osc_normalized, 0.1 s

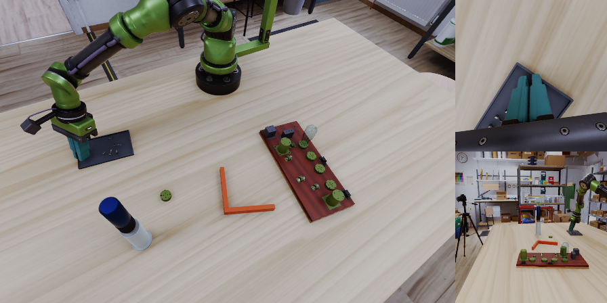R 123 -510 21, 17 -26 -95, -83 -56 0, 6. Camera 622 -380 588, -45 34 -83, 52 85 7

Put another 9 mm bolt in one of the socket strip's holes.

[0.026, 0.023, 0.044, -0.027, -0.023, 0.028, 1.00]
